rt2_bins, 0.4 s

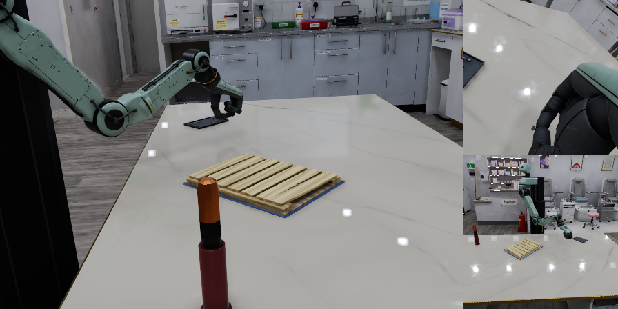R -68 694 52, -11 4 -99, -7 100 4, 0, tips 22 48 128, 25 64 130, 8 53 80, -13 50 72. Base. Camera 1287 -96 445, -82 48 -32, 52 85 -5

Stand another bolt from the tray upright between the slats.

0 199 117 132 128 140 83 254 128 128 128 128 128 128 128 128 128 128 128 128 128 128 128
